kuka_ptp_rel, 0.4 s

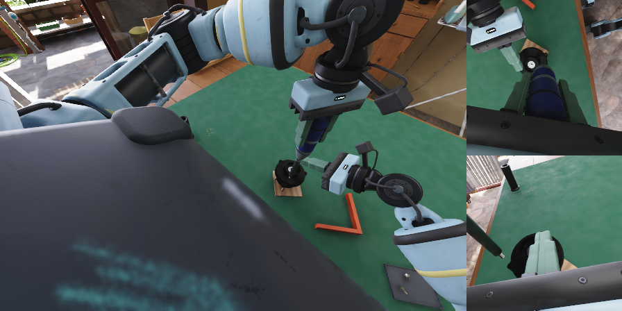R joints 77 21 -68 88 -79 43 -51, 504 90 145, 0 91 -41, 100 0 -1, 0. L joints 115 32 -72 110 -80 102 -41, 432 99 303, -2 -10 -99, -86 51 -3, 37. Torso joints 429. Head 45 55. Camera 153 51 568, 41 41 -82, 71 -71 0

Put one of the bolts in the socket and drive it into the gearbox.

R: PTP_REL {A1 -0.19, A2 -0.09, A3 -0.07, A4 -0.10, A5 -0.04, A6 -0.12, A7 -0.12}
L: PTP_REL {A1 -0.20, A2 -0.63, A3 -3.64, A4 0.70, A5 -1.49, A6 -1.42, A7 2.00}
L: GRIP(26.7)
